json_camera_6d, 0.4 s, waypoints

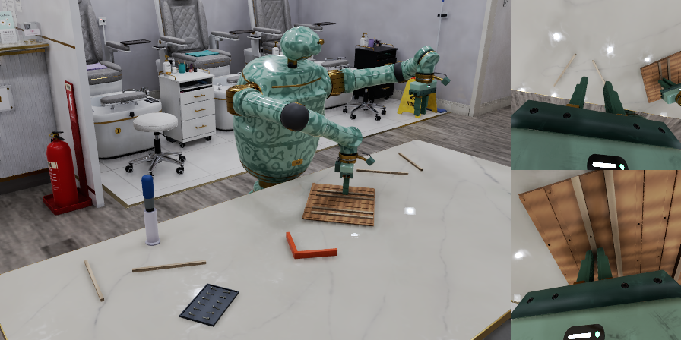R 341 78 1911, 0 93 37, -22 36 -91, 8. L 646 -228 1983, 0 93 37, -79 23 -57, 30. Base. Camera 816, 0 -93 -38
{"right": {"position": [0.341, 0.078, 1.911], "rotation": [0.975, 0.083, -0.207, -0.223, 0.360, -0.906], "gripper": 0.008}, "left": {"position": [0.646, -0.228, 1.983], "rotation": [0.612, 0.294, -0.734, -0.791, 0.233, -0.566], "gripper": 0.030}, "base": [0.000, 0.000, 0.000]}

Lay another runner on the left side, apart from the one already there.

{"right": {"position": [0.341, 0.078, 1.912], "rotation": [0.975, 0.084, -0.207, -0.223, 0.359, -0.906], "gripper": 0.020}, "left": {"position": [0.646, -0.228, 1.983], "rotation": [0.612, 0.294, -0.734, -0.791, 0.233, -0.566], "gripper": 0.030}, "base": [0.000, 0.000, 0.000]}
